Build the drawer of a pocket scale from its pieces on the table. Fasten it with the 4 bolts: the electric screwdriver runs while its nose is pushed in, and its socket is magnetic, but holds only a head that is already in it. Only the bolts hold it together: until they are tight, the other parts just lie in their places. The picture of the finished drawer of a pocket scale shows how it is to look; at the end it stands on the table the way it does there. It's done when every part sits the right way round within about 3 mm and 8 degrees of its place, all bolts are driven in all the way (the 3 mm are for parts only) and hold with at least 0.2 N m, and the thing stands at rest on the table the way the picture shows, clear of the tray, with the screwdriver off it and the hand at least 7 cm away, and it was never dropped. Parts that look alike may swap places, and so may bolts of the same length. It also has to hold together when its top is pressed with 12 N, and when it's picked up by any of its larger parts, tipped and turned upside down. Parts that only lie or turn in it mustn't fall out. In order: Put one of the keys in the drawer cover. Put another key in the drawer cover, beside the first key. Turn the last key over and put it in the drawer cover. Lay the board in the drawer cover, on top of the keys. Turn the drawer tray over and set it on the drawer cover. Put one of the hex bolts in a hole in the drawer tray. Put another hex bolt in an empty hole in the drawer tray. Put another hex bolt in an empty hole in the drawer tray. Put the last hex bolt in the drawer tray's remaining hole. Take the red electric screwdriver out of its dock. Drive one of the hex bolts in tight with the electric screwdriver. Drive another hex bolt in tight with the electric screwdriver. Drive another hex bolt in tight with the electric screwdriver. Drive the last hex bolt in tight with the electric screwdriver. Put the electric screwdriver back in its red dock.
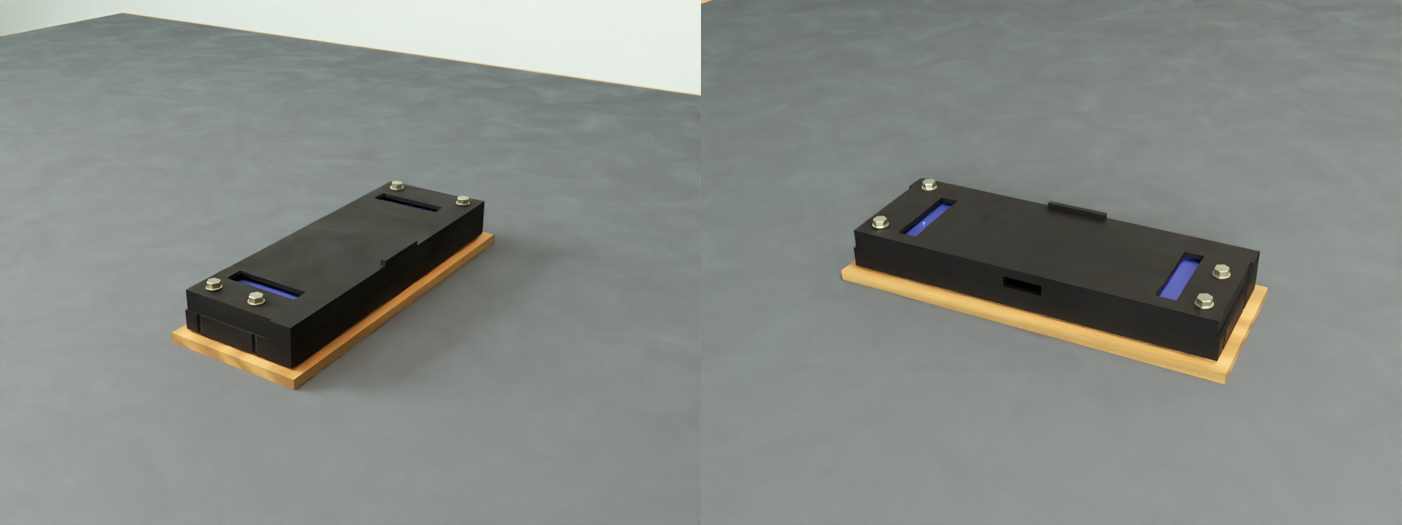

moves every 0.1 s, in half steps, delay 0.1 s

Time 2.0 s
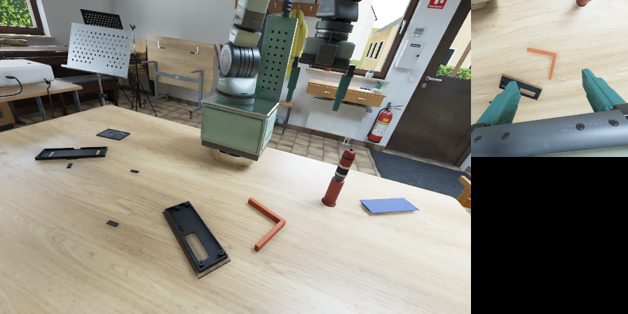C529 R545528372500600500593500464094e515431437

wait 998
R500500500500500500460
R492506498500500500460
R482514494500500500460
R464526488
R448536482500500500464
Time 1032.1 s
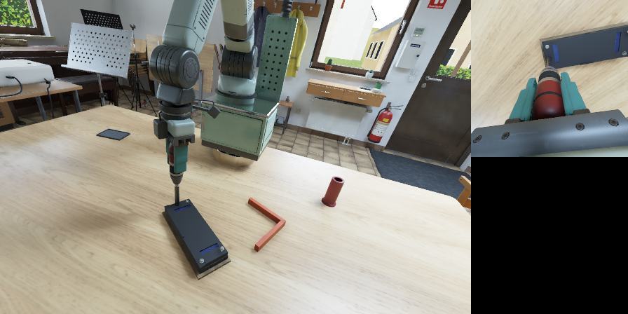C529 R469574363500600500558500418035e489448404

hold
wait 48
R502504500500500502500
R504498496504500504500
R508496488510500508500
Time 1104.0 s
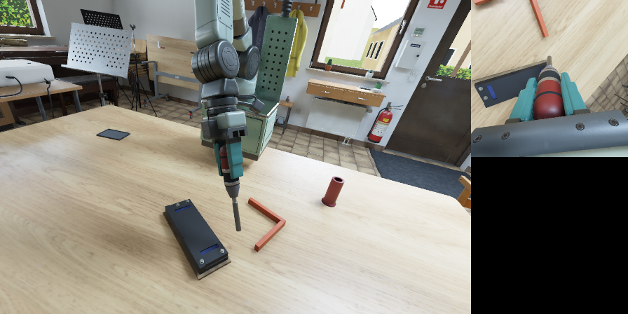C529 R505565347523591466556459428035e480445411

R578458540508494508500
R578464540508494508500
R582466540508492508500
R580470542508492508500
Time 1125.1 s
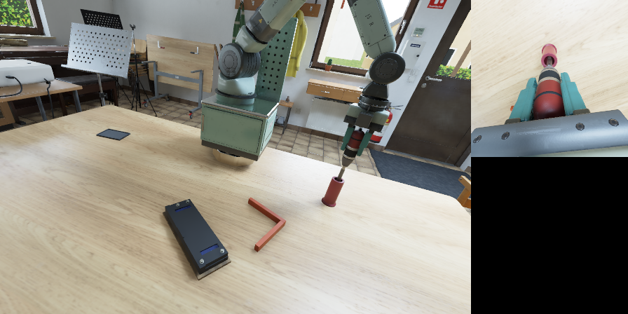C529 R592566390499600500580500440035e549447424

R500546500
R500530500
R500522500
R500518498
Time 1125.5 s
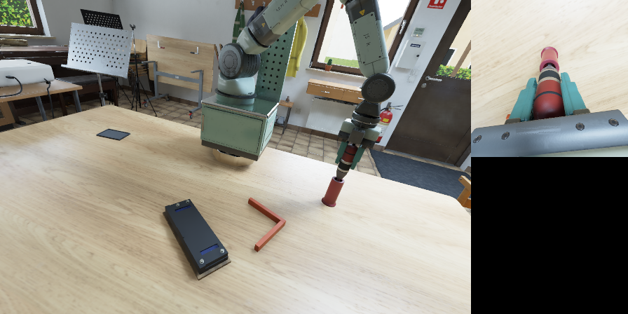C529 R592576390499600500580500440035e553453421

R498514500
R500508500
R500502500
hold
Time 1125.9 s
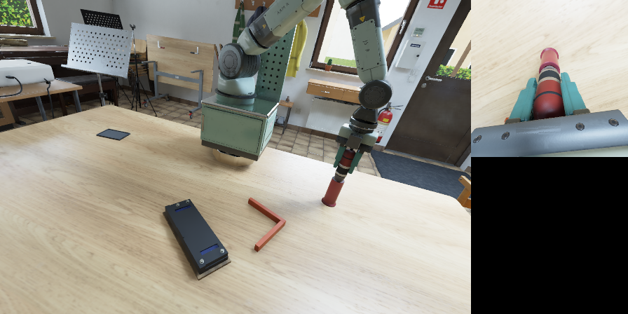C529 R592579390499600500580500440035e555455419

hold
hold
hold
R500500500498500500515
hold
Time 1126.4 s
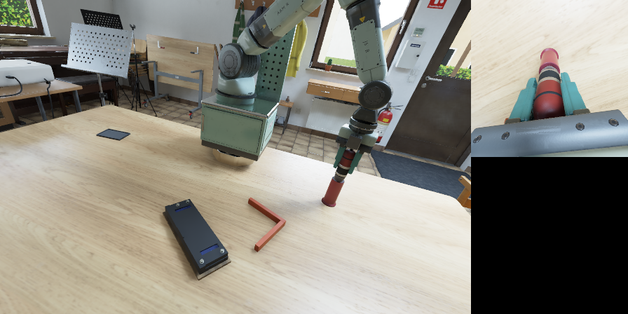C529 R592580390500600500580500440035e555455419

hold
hold
R498496500500500500510
R498488500
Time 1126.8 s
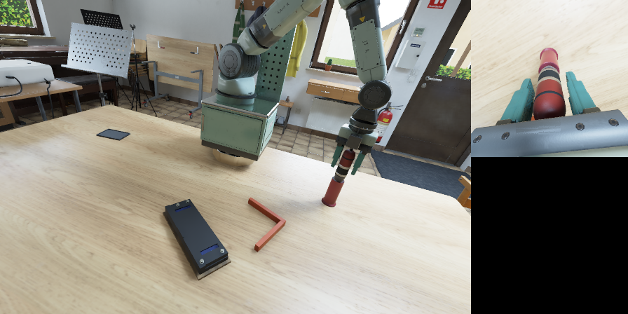C529 R592580390500600499580500440057e555455420

R500476498
R502462498
R502446498
R502434500
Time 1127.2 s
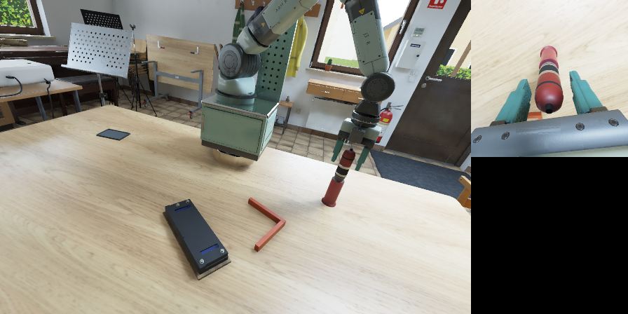C529 R592574390500600499580500440060e553452421

R500434502
R500440502
R500452500
R500466500
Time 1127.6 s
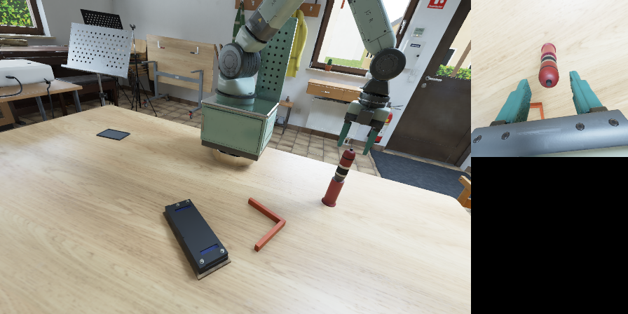C529 R592560390500600499580499440060e547445426

R498482500
hold
hold
R500500500
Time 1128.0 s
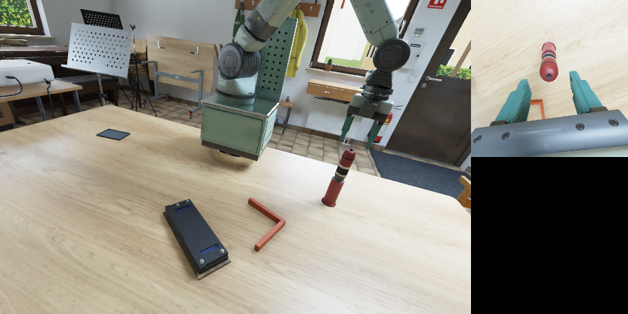C529 R592557390500600499580500440060e545443428

hold
hold
hold
hold
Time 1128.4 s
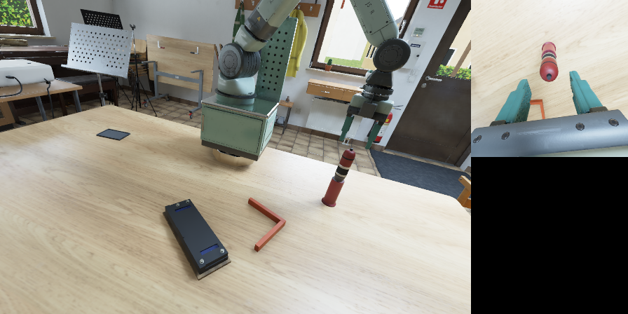C529 R592557390500600499580500440060e545443428

hold
hold
hold
hold
